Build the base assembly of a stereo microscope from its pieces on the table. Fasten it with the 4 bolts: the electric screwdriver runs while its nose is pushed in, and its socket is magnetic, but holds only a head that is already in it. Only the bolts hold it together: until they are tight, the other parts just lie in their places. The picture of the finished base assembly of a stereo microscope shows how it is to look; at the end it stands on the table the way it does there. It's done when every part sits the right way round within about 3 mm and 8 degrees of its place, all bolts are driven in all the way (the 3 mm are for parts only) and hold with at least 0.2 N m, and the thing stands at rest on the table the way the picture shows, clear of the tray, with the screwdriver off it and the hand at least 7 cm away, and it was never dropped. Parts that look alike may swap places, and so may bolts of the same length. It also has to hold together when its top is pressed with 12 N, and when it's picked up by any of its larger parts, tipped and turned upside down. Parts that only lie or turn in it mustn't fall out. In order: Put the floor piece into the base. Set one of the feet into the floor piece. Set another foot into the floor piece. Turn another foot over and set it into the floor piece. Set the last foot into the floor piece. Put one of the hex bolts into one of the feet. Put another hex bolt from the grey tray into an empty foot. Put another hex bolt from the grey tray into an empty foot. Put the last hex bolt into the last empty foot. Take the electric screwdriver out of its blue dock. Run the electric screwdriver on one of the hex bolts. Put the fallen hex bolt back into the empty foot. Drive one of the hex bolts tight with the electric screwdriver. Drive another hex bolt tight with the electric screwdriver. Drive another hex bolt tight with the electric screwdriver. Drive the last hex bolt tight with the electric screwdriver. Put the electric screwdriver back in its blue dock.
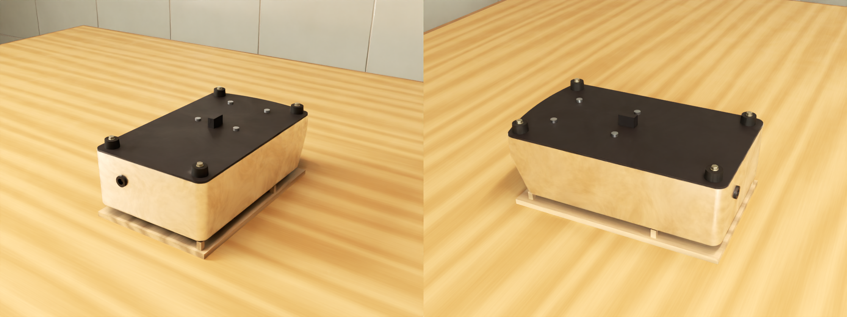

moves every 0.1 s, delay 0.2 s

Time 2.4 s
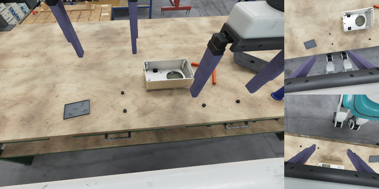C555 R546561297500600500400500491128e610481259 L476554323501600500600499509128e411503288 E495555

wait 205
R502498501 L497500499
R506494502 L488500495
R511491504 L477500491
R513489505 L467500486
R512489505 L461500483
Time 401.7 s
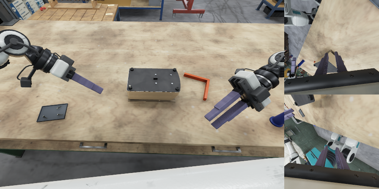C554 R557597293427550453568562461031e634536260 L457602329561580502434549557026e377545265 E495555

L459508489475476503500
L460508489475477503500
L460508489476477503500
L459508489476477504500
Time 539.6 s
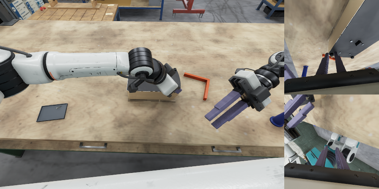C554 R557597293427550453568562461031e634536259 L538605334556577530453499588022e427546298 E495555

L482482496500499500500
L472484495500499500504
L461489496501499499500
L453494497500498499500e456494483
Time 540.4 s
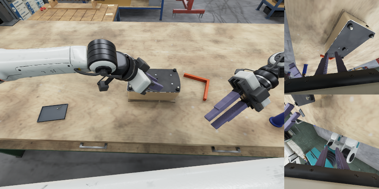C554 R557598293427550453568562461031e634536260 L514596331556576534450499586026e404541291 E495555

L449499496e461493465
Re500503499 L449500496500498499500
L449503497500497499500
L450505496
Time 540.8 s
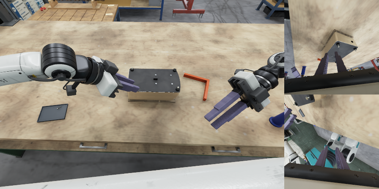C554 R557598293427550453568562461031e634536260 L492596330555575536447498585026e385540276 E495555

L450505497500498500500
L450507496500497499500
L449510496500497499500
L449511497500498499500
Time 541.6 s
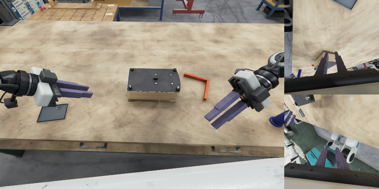C554 R557597293427550453568562461031e634537259 L447602327554573541440499580026e365538240 E495555

L451515496500497499500
L451515496
L456515497501498500500
L463516498
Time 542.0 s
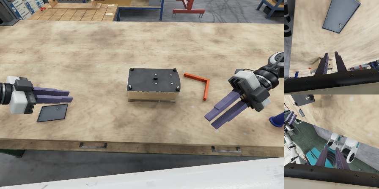C554 R557597293427550453568562461031e634537259 L425608326554572544437499578026e364537229 E495555

L472518498500499500500
L482520499500499500500
L492517500
L498512500
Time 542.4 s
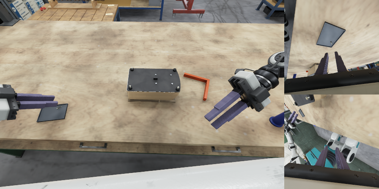C554 R557597293427550453568562461031e634537259 L408615325553571546435499576026e363537226 E495555

L500507500
L500503500
hold
L500501500
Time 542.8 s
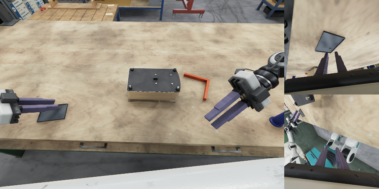C554 R557597293427550453568562461031e634537259 L406620325553571546435499576026e363538227 E495555

hold
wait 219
L500500500500500500486
L501502499500498500500
L501504499500496500500
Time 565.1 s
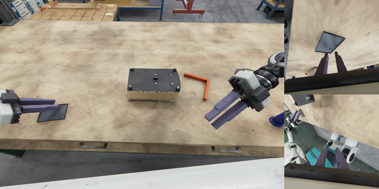C554 R557597293427550453568562461031e634537259 L406621325552571546435499576026e364538227 E495555

L501505499500495500500
L501505499500495499500
L500504499
L499504500500499500500
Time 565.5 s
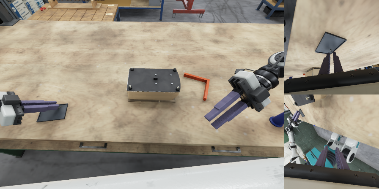C554 R557597293427550453568562461031e634537259 L406622325550571549431499573012e363538226 E495555

L500503500
L500503500
L500502500
L500502500
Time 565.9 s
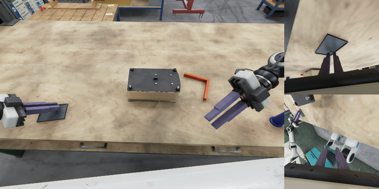C554 R557597293427550453568562461031e634537259 L407624324549571550429499571012e363538226 E495555

L500502500
L500502500
L500502500
L500502500
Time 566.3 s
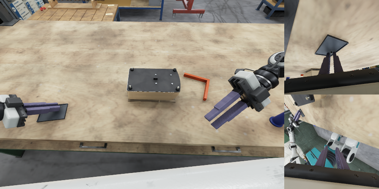C554 R557597293427550453568562461031e634537259 L407625324549571550429499571012e364539227 E495555

L500502500
L501502500
hold
L500500500
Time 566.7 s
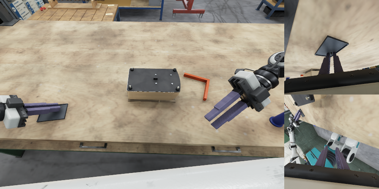C554 R557597293427550453568562461031e634537259 L406626324549571550429499571012e364539227 E495555

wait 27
L501500500
L501500500500500500488
hold
hold
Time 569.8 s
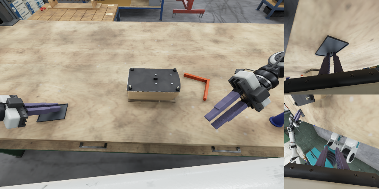C554 R557597293427550453568562461031e634537259 L407626324549571550429499571012e364539227 E495555

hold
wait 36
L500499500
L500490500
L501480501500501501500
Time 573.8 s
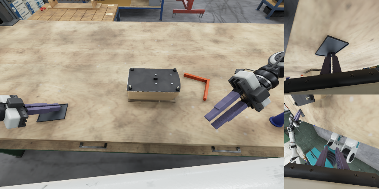C554 R557597293427550453568562461031e634537259 L407626324549571550429499571006e364539227 E495555

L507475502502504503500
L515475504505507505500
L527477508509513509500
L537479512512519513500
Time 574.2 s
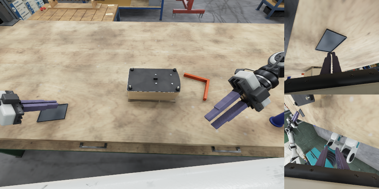C554 R557597293427550453568562461031e634537259 L408618325549572550431497572006e363537225 E495555

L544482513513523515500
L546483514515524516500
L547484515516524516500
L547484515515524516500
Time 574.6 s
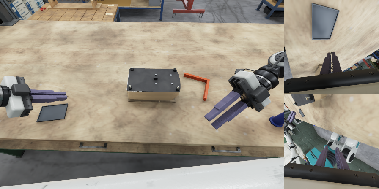C554 R557597293427550453568562461031e634537259 L423609329549572549455473585007e364538230 E495555

L547484514515524516500e508504537
Re500500500 L547485514515524516500
L547486514515525516500e515503540
L547487514515525516500
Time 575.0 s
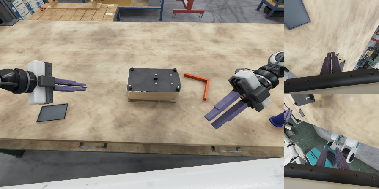C554 R557597293427550453568562461031e634537259 L444602335549573548497446584006e366540244 E495555

L547490514515525516500
L548488514516525516500
L548491514516525515500e528495542
L548493515515525515500
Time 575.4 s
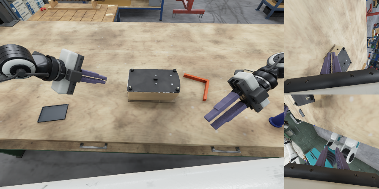C554 R557598293427550453568562461031e634537260 L465598341549574546542434562006e375543262 E495555

L548494515515525516500
L549495514515525516500
L549497514515525515500
L549498515515525515500
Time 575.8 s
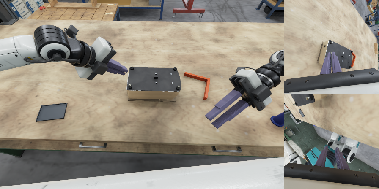C555 R560598296428550452569562462031e638538263 L489594349548575546574438525006e392540281 E495555

L549499515515525515500
L550499515515525515500
L549499515515525515500
L548500514515525514500
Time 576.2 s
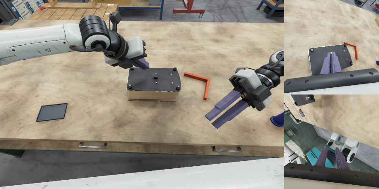C555 R560598296428550452569562462031e638538263 L511593356547576544588457480006e412536294 E495555

L544501513514523513500
L539504512512520511500
L529510509509516508500
L519515506506511506500
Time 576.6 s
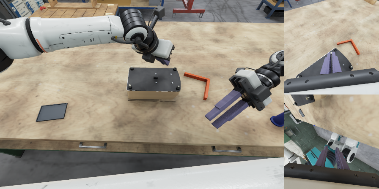C555 R560598296428550452569562462031e638538263 L532593362546577543580485441006e433534301 E495555

L509514504
L503511502501501500500
L500507501
L500504499
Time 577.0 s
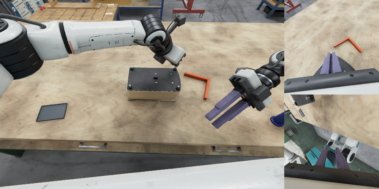C555 R560598296428550452569562462031e638538263 L541598365546578543569499428006e444536302 E495555

hold
hold
hold
hold
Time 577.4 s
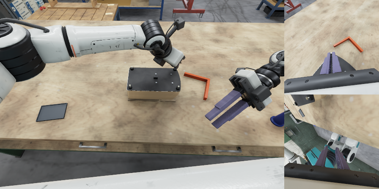C555 R560598296428550452569562462031e638538263 L541600365547577543569499428006e444537302 E495555

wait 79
L500502501500500501500
L500505501
L500506500
L500504500
hold
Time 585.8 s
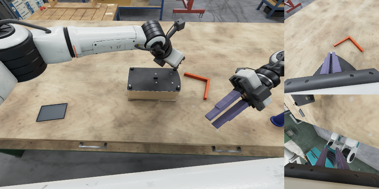C555 R560598296428550452569562462031e638538263 L541602365546578543569499428006e445537302 E495555

L500501500
hold
hold
hold
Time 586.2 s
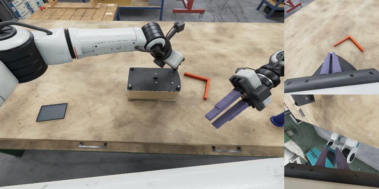C555 R560598296428550452569562462031e638538263 L541603365546578543569499428006e445538302 E495555

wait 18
L500501500
L500502500
L499503500
hold
L500501500
hold
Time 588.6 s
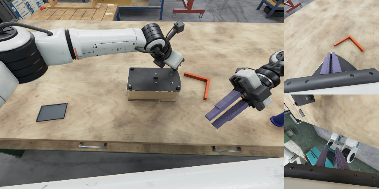C555 R560598296428550452569562462031e638538263 L541603365546578543569499428006e445538302 E495555

L500502500
hold
L500503500
hold
L500500500
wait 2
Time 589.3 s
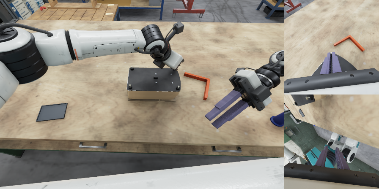C555 R560598296428550452569562462031e638538263 L541604365546577543569499428006e445539302 E495555

hold
hold
hold
hold
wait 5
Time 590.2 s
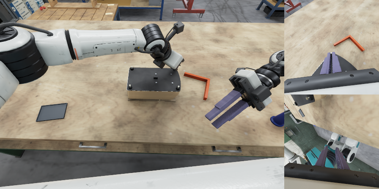C555 R560598296428550452569562462031e638538263 L541604365546578543569499428006e445539302 E495555

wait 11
L500499500500500499500
L500498501
L501498501
hold
L501501500
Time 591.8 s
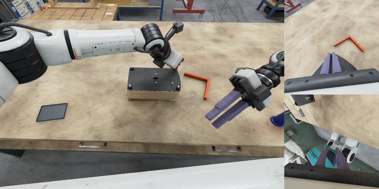C555 R560598296428550452569562462031e638538263 L541603365547577543569499428006e445539302 E495555

L500502500
L499503500
hold
L500502500
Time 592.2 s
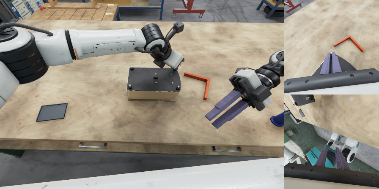C555 R560598296428550452569562462031e638538263 L541603365547577543569499428006e445539302 E495555

hold
L501502500
L500501500
hold
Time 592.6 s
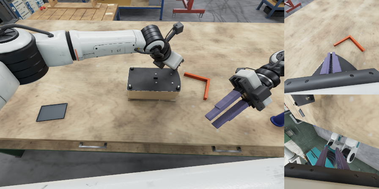C555 R560598296428550452569562462031e638538263 L541604365547577543569499428006e445539302 E495555

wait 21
L500501500
hold
L500502500
L500502499
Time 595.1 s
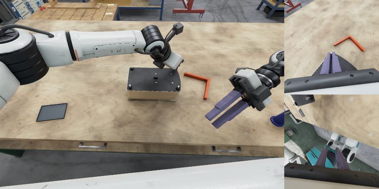C555 R560598296428550452569562462031e638538263 L541604365547577543569499428006e445539302 E495555

L500502499
L500502499
L500502499
hold
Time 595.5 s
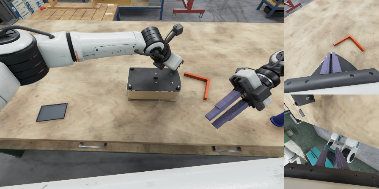C555 R560598296428550452569562462031e638538263 L541605365547577543569499428006e445540302 E495555

L499501500
hold
L500501500
L500501500
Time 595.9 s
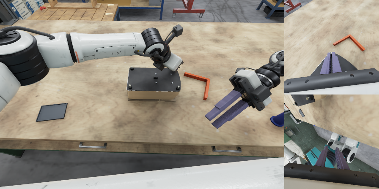C555 R560598296428550452569562462031e638538263 L541606365547577543569499428006e445540302 E495555

L500501500
L500501500
hold
hold
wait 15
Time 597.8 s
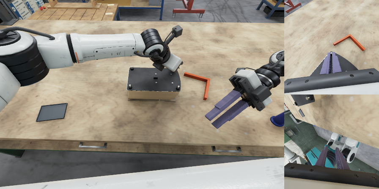C555 R560598296428550452569562462031e638538263 L541606365547577543569499428006e445540302 E495555

hold
hold
L501501500500500500516
hold
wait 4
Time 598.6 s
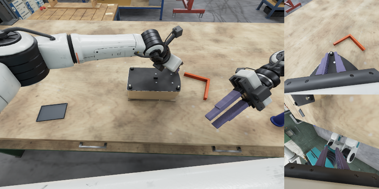C555 R560598296428550452569562462031e638538263 L541607365547577543569499428022e445540302 E495555

hold
hold
hold
hold
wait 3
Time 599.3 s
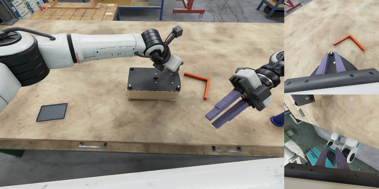C555 R560598296428550452569562462031e638538263 L541606365547577543569499428022e445540301 E495555

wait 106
E499500
E487500
E468500
E455500
E460500
hold
hold
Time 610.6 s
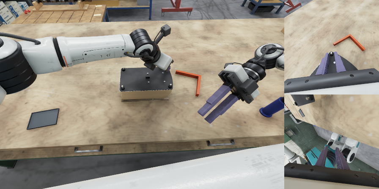C555 R550597297432550447571562467031e631537271 L527606365543577546574499433022e436540295 E489555

hold
hold
hold
hold
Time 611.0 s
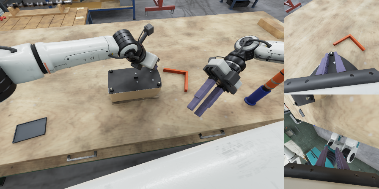C555 R547595298437550441574562474031e629535279 L517603363539577550580499440022e432537284 E484555

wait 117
R500500500500500500540
R503497506499501494500 L497494498499499500500
R507493514497503486500 L494485495499497499500
R510488523495506477500 L489481493495490494500
R514484530494509470500 L483483492490481488500
R517482534494511466500 L480487493488476484500
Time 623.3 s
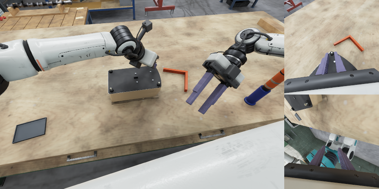C555 R549593302443557441581550470063e628534280 L515599361538577551583496444022e430535284 E484555

R519481534495513464500 L480491495488475483500
R520483533497514464500 L481495496487474483500
R522484532499514465500e476478523 L482496496487474484500
R524486529501515465500 L482496496487474484500
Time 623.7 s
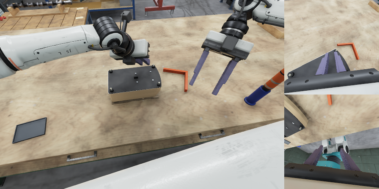C555 R557585316467576443587502451071e621529290 L506594359538578550592468479022e421534282 E484555

R526487527503516465500 L481496495487473484500
R528489524504516466500e477477513 L482496495487473483500
R529490521506516466500 L482496496487474483500
R532492517508516466500 L482496496487474484500
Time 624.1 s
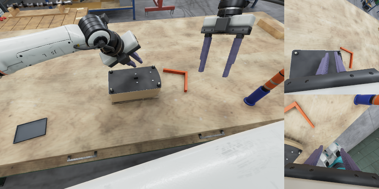C555 R565581332497586449563462433071e609523303 L495595360537578550581446525022e412538281 E484555

R536495513510516467500e489485504 L482495497488473484500
R540499509512516468500 L482497496487473484500
R542502504514516468500 L481497496487474484500
R545505500516515469500 L482498496488474484500
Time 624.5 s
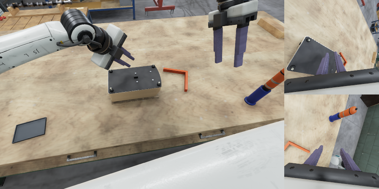C555 R583575336529585456519450416071e604512302 L490590355537579549548439563022e408538275 E484555

R547505497517514470500e509497493 L482499496488473484500
R546506495517513472500 L482499496488473484500
R543506495517512474500 L482499496487473485500
R537508495515509479500 L482500496487473485500
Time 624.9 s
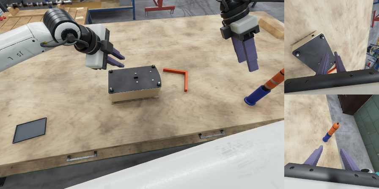C555 R603577335558574466479472406071e607510299 L482589353537579549503447585022e402541272 E484555

R530509495511505486500 L482500496488473484500
R520508495505503493500 L481500497488473484500
R512506497502501497500 L481500497488473485500
R506505498 L481501497488473485500
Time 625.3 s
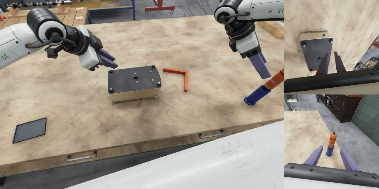C555 R618581332573562471464499407071e612512296 L474589352536580548456469585022e397543268 E484555

R503503498 L481501496488472485500
R501501499 L481502495488472485500
L482502496488473485500
L482502496488473485500
